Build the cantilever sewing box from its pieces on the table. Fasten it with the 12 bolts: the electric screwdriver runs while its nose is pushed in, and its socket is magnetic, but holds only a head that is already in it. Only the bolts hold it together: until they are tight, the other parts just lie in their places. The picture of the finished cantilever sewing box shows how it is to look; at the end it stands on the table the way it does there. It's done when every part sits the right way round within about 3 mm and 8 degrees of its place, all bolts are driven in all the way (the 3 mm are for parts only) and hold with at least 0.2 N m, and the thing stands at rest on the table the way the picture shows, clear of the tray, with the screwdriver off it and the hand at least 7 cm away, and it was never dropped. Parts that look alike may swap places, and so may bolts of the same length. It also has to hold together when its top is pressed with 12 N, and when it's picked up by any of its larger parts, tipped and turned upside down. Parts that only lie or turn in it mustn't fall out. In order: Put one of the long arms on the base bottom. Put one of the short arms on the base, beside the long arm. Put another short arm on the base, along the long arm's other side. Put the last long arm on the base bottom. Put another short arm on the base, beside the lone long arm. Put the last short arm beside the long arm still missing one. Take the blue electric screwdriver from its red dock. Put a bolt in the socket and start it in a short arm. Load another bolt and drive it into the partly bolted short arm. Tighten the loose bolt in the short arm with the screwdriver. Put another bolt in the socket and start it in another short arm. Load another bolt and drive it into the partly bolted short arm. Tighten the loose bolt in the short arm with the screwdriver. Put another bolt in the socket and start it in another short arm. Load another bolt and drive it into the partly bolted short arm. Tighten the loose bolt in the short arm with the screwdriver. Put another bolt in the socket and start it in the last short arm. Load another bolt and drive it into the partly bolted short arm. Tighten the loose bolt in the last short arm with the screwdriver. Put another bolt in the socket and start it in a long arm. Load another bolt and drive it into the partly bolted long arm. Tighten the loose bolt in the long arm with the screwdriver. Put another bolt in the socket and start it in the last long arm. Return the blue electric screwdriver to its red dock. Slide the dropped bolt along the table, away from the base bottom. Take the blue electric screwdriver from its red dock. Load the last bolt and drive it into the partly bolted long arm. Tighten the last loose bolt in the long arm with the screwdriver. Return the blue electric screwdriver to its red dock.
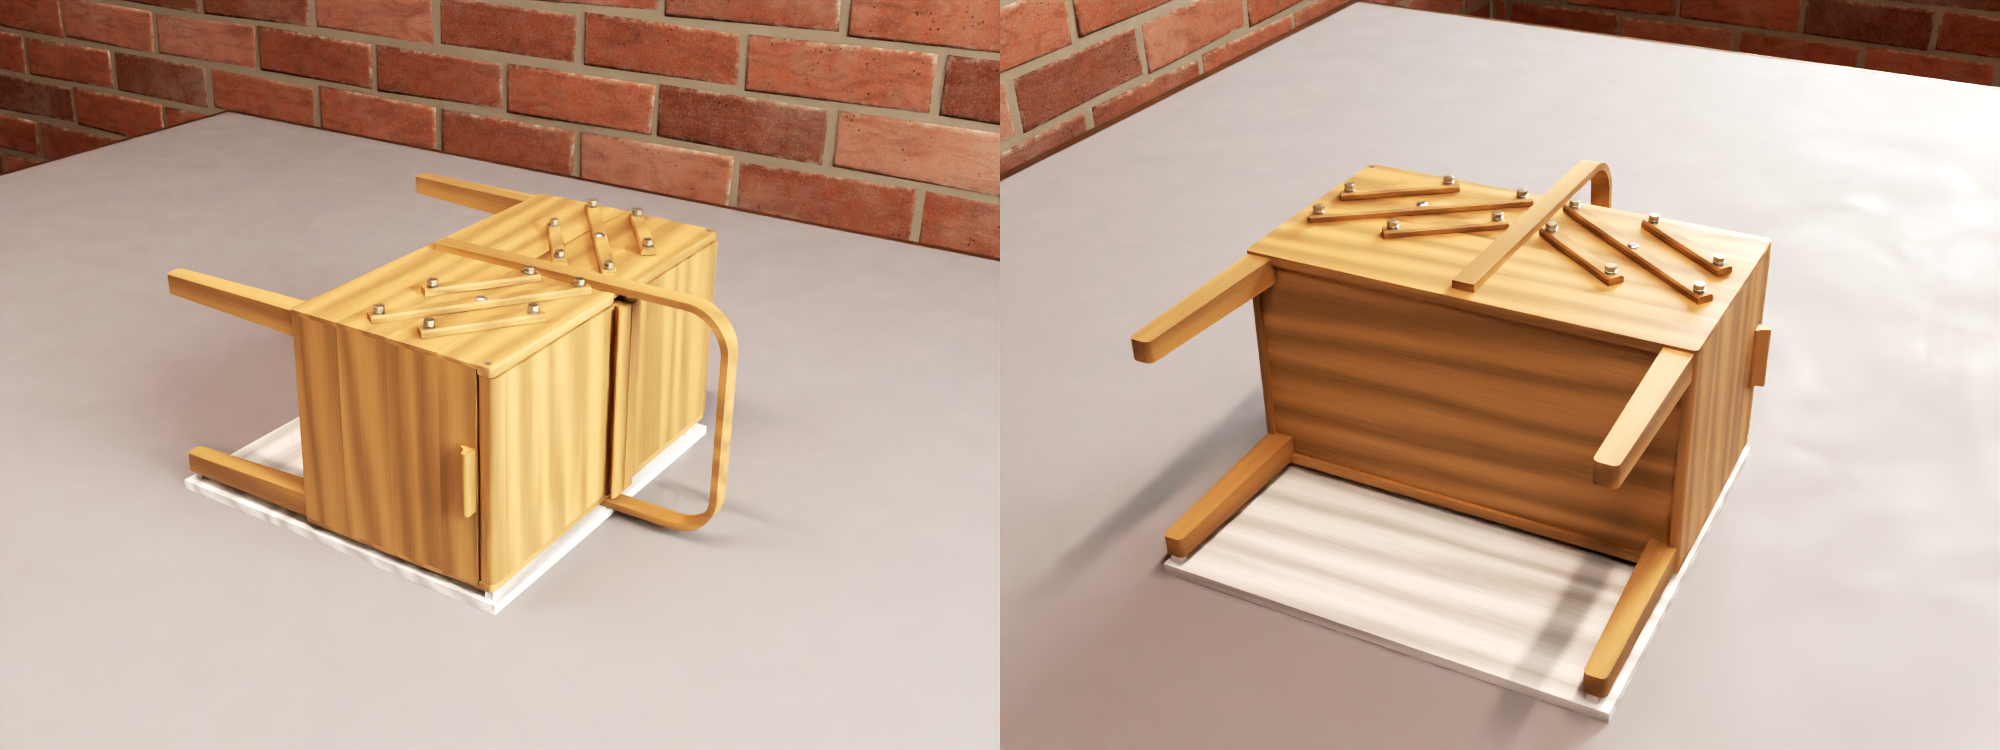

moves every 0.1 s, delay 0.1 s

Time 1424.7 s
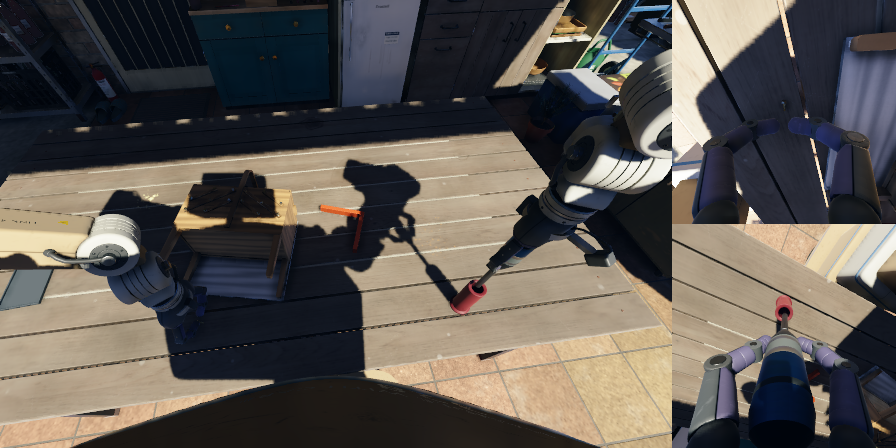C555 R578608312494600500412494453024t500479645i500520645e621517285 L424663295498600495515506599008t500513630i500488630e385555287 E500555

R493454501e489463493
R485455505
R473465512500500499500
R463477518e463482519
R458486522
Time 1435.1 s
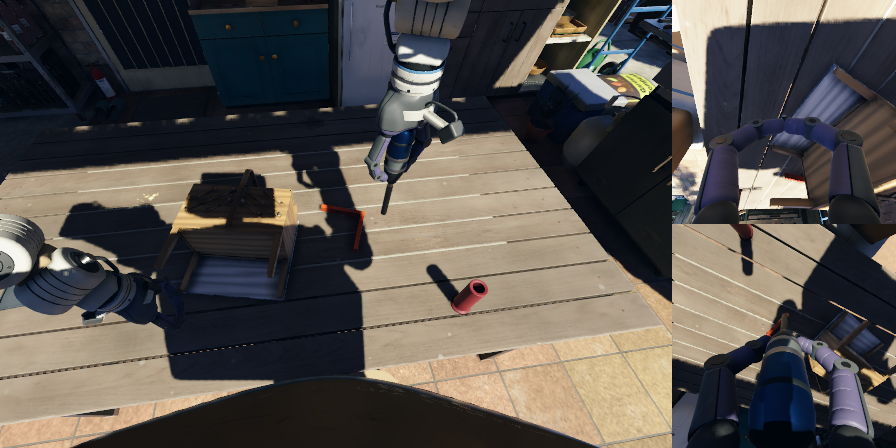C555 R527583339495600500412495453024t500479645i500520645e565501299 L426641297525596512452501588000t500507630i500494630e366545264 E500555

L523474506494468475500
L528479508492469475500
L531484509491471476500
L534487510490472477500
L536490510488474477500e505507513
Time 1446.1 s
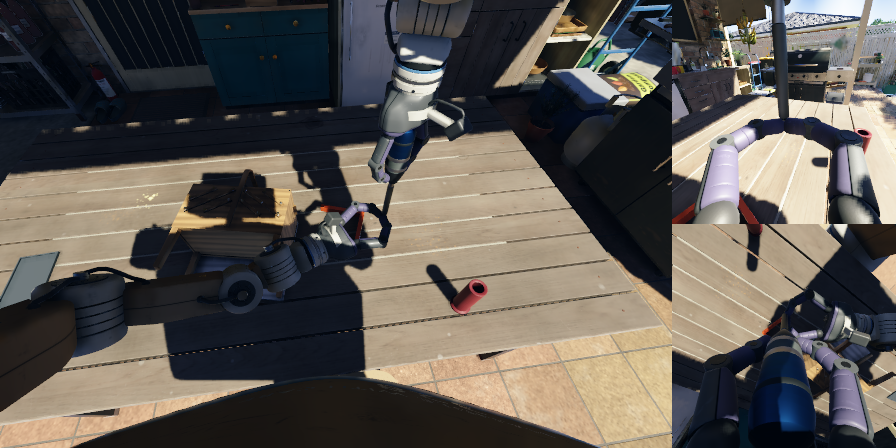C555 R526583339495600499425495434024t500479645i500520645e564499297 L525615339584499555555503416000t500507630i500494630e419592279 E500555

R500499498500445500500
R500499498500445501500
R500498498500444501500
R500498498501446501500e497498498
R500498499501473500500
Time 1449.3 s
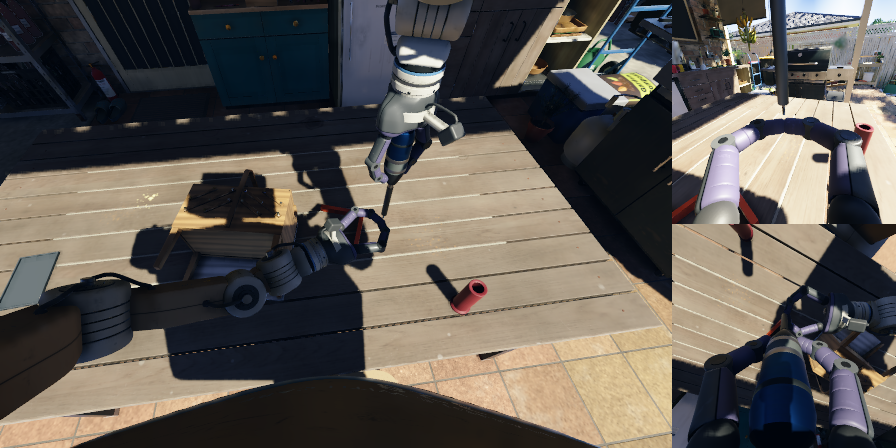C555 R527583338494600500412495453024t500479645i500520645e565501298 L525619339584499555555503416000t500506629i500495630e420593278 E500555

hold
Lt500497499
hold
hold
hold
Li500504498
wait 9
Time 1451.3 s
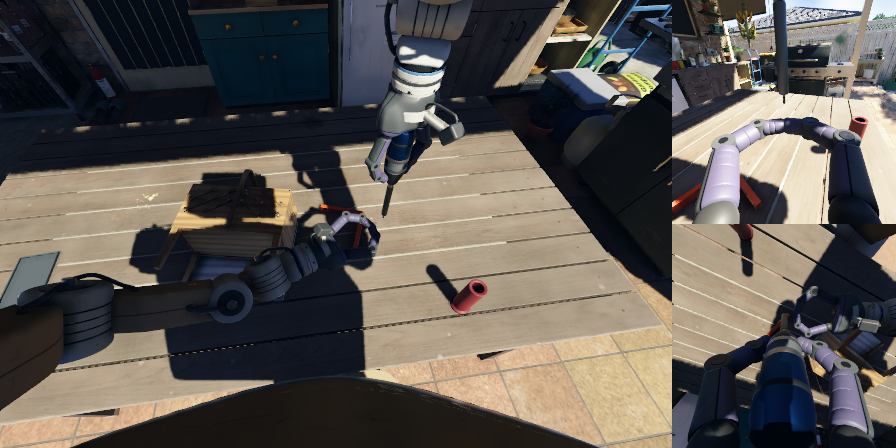C555 R527583338494600500412495453024t500479645i500520645e565501298 L519620336583504555555504416000t500505630i500495630e415592278 E500555

R515501505 L500499494489501518500
R526503509 L514498502490500519500e507477527
R535506511 L525498507492500516500
R538507513 L532499511495500509500
R538507514 L536499513
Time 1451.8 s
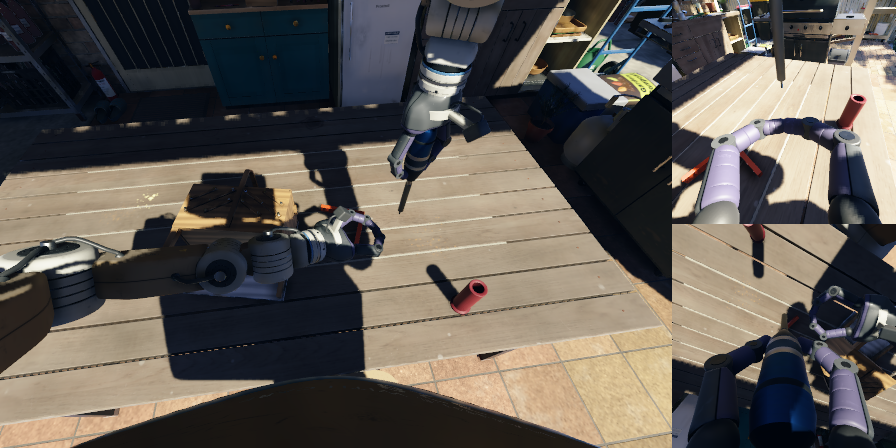C555 R538586343494600500412495453024t500479645i500520645e571502299 L523620336578535552553505416000t500505630i500495630e413583286 E500555

R537506514 L537499514e540495512
R536506514 L536498514
R538506515e509505502 L536498514
R536505514 L534498513
R528503511 L528498511
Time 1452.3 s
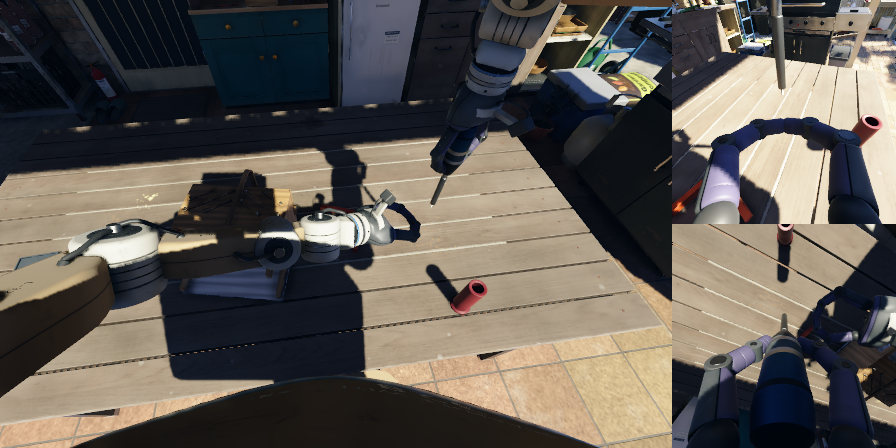C555 R557591351494600499412494453024t500479645i500520645e580505300 L542621344578536551553505416000t500505630i500495630e433581291 E500555

R519502507e502511504 L519498507
R509499503 L508497504500500500500
hold
L499498499
hold
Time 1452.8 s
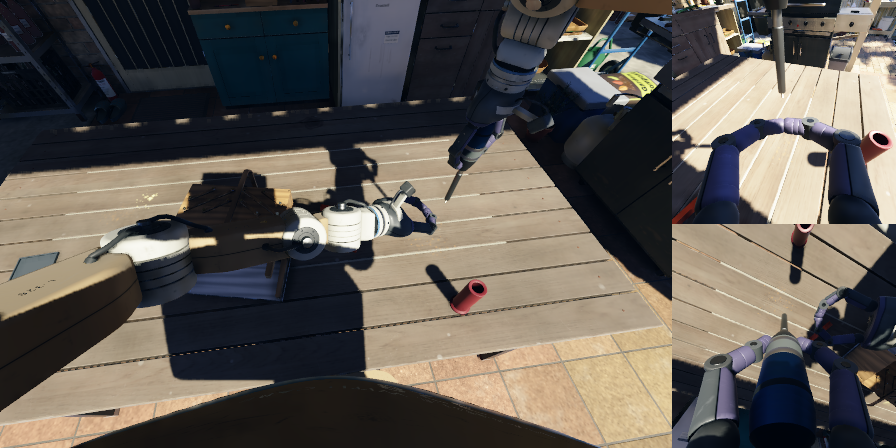C555 R564592355494600500412495453024t500479645i500520645e582507301 L549620347578536551553505415000t500505630i500495630e443579292 E500555

hold
R500498498 B501502505
B502506518
B503511536
B504515551
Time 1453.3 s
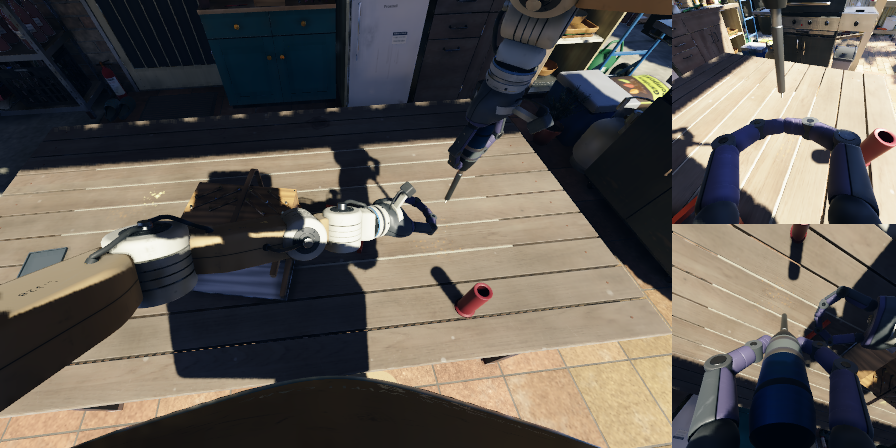C555 R564592355494600500412495453024t500479645i500520645e582507300 L548621347578537551553505415000t500505630i500495630e444579292 E500555

B505519562
B506521567
B506521566
B505518557
B504514546
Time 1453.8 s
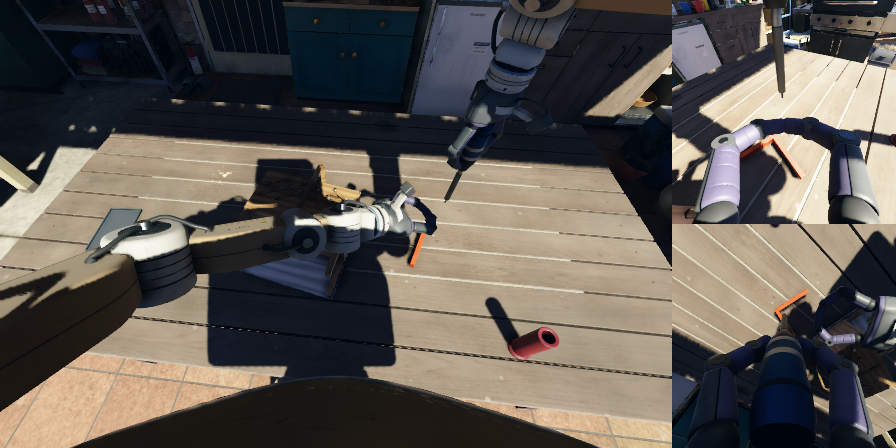C555 R565592354495600500412495453024t500479645i500520645e583507300 L549621347578536551553505415000t500505630i500495630e444579291 E500555

B503510531
B501505514
B502504514
B505507528
B509512545
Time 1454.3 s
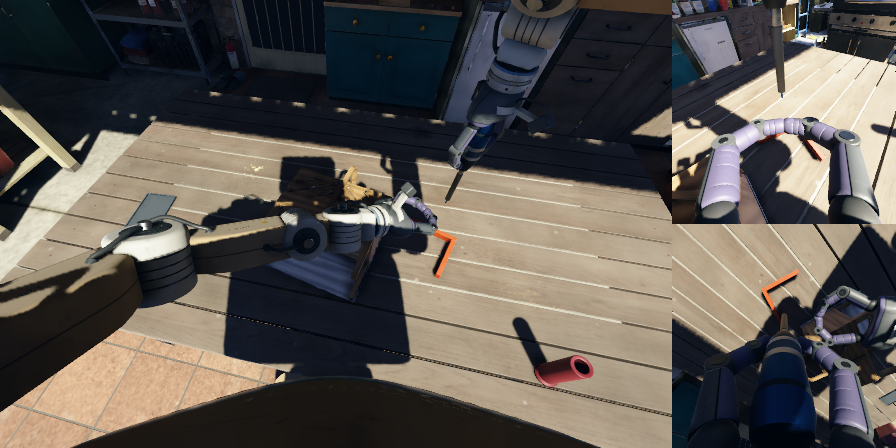C555 R564592355494600500412495453024t500479645i500520645e583507300 L549620347578536551553505415000t500505630i500495630e444579292 E500555

B511516558
B512518565
B512519567
B511517561
B509514550
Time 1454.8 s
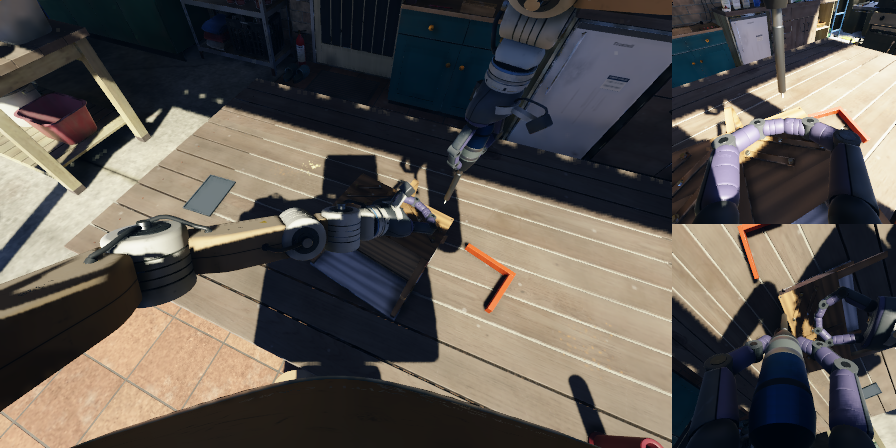C555 R564592355495600500412495453023t500479645i500520645e585507298 L549621347578536551553505415000t500505630i500495630e446579292 E500555

B507510536
B504504517
hold
hold
hold
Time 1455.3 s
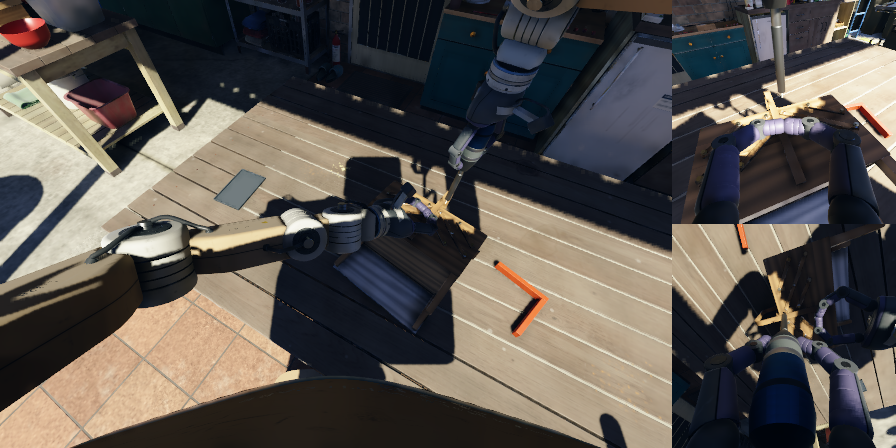C555 R565592354494600500412495453023t500480645i500520645e583507300 L549620347578536551553505415000t500505630i500495630e444579291 E500555

hold
hold
hold
hold
hold
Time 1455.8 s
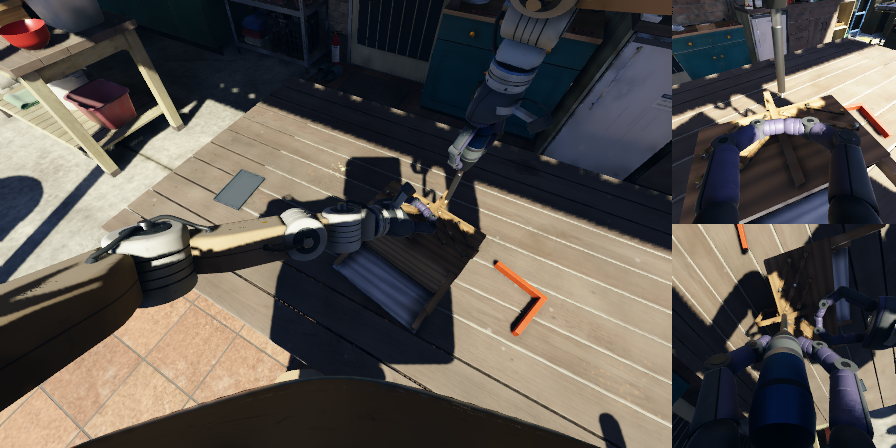C555 R565592355494600500412495453023t500480645i500520645e582507301 L549621347578536551553505415000t500505630i500495630e443579291 E500555

hold
hold
R498500498 L498501499
R496505498 L498506498
R495509498500499500500 L498511498
R496511499 L497512499
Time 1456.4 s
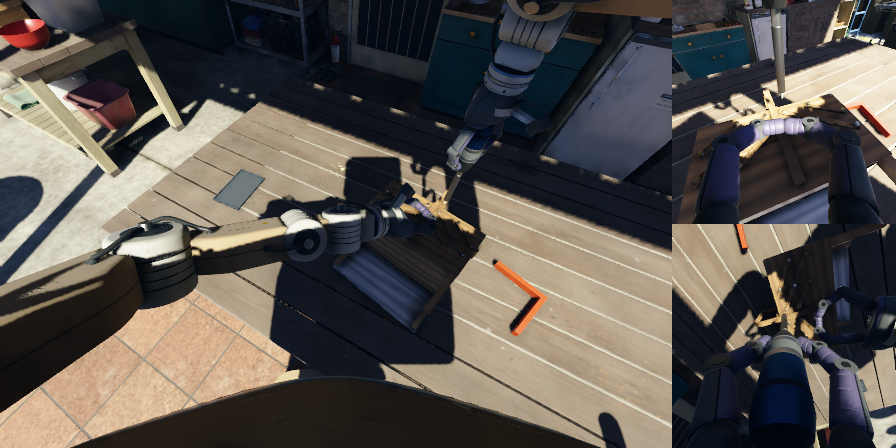C555 R564593355494600500412495453023t500480645i500520645e582508301 L549622347578536551553505415000t500505630i500495630e444580291 E500555

R498509498 L497509499
hold
hold
hold
R499498498
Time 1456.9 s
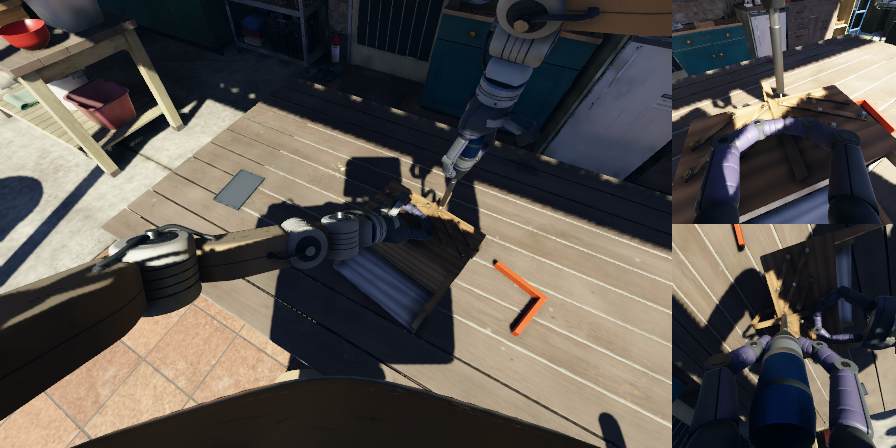C555 R563597355494600500412495452023t500480645i500520645e582511302 L548626347578536551553505415000t500505630i500495630e445581289 E500555

hold
hold
hold
hold
hold
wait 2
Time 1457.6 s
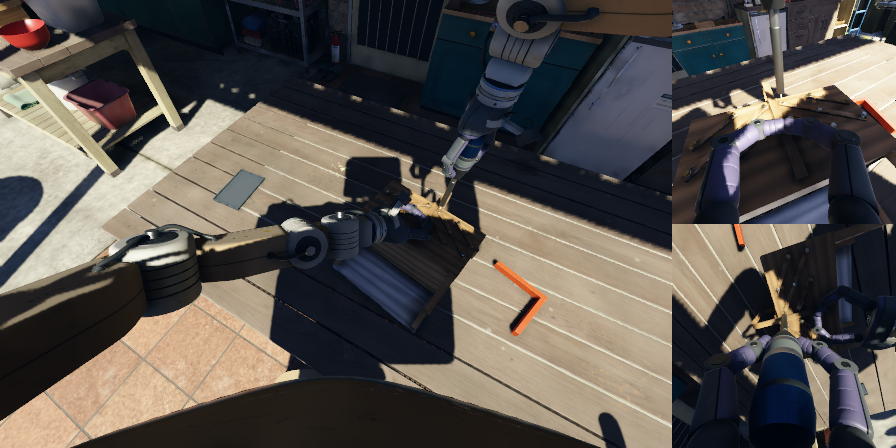C555 R563598355494600500412495452023t500480645i500520645e582511302 L548626347578536551553505415000t500505630i500495630e445581289 E500555

hold
hold
hold
hold
hold
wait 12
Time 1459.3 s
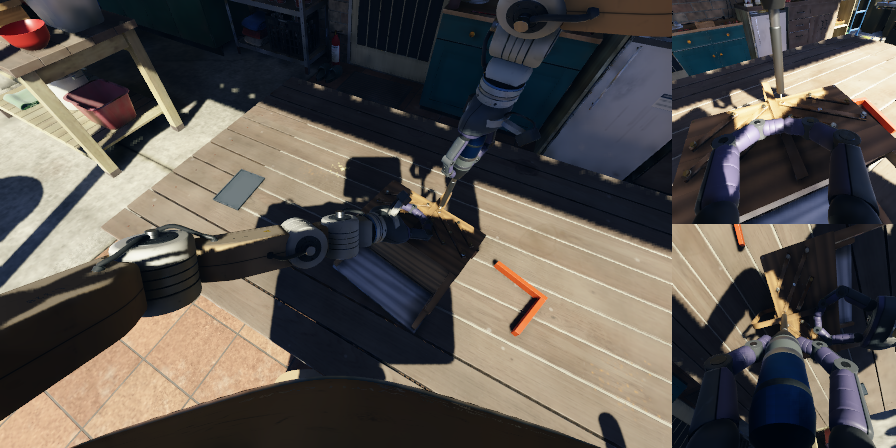C555 R563598355494600500412495452023t500480645i500520645e582511302 L548626347578536551553505415000t500505630i500495630e445581289 E500555

hold
hold
hold
Ri500471487
hold
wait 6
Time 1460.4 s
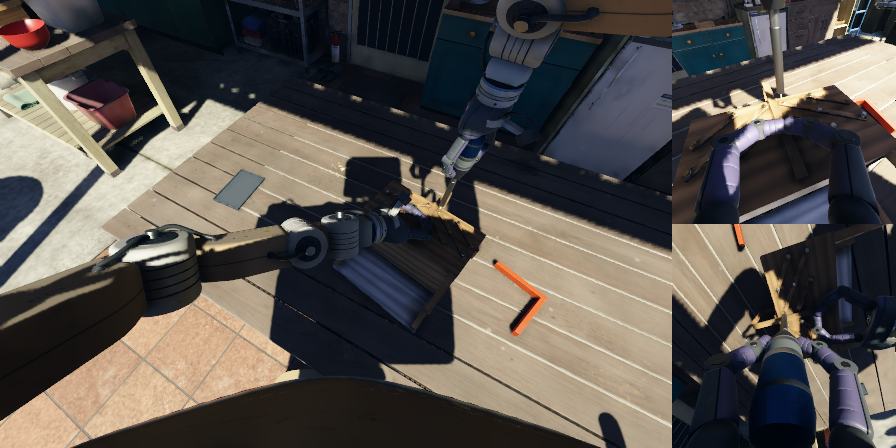C555 R563598355494600500412495452023t500479645i500520645e582511302 L548626347578536551553505415000t500505630i500495630e445581289 E500555

hold
hold
hold
hold
hold
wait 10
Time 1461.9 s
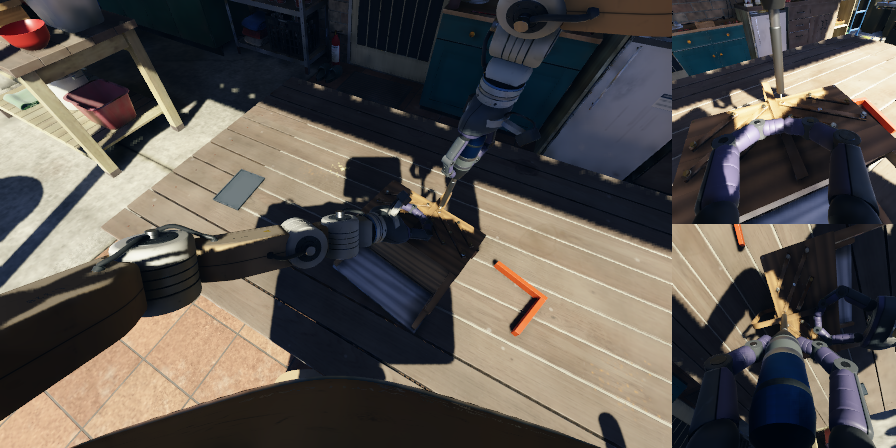C555 R563598355494600500412495452023t500479645i500520645e582511302 L548626347578536551553505415000t500505630i500495630e445581289 E500555

hold
hold
hold
hold
hold
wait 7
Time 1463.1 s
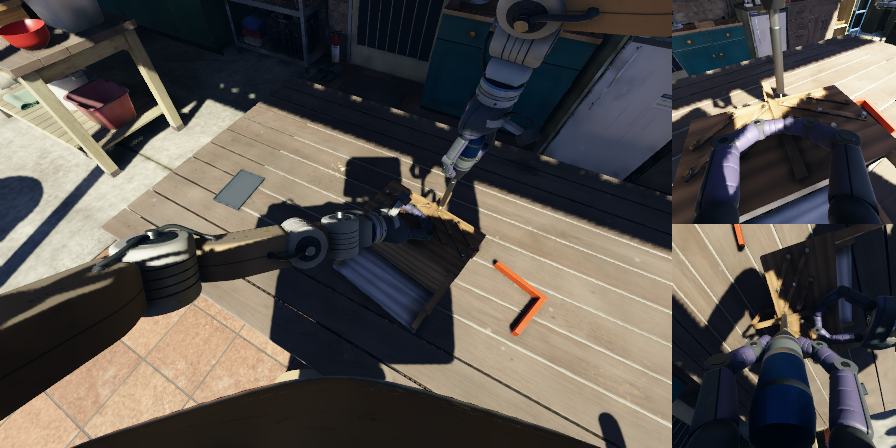C555 R563598355494600500412495452023t500479645i500520645e582511302 L548626347578536551553505415000t500505630i500495630e445581289 E500555

hold
hold
hold
hold
hold
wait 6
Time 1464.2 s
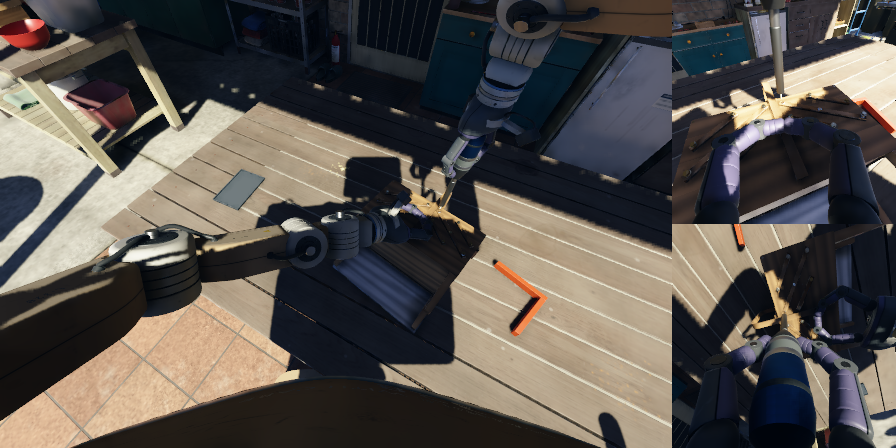C555 R563598355494600500412495452023t500479645i500520645e582511302 L548626347578536551553505415000t500505630i500495630e445581289 E500555

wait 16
Ri500470486
hold
hold
hold
hold
hold
hold
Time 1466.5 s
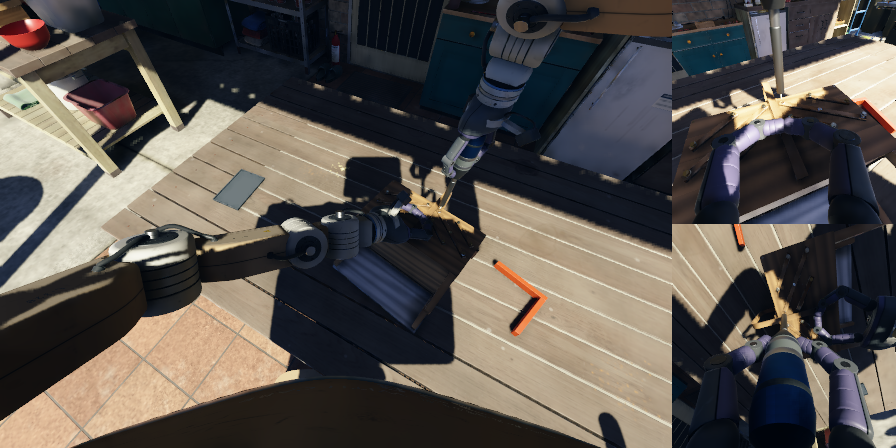C555 R563598355494600500412495452023t500479645i500520645e582511302 L548626347578536551553505415000t500505630i500495630e445581289 E500555

hold
hold
hold
hold
hold
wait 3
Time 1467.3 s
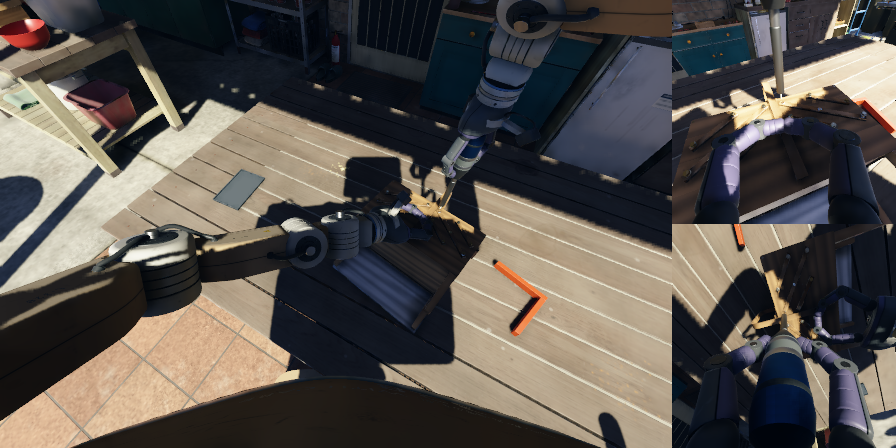C555 R563598355494600500412495452023t500479645i500520645e582511302 L548626347578536551553505415000t500505630i500495630e445581289 E500555

hold
R499498498
R500499497
R500500497
R500501497
R499500497
R499500496
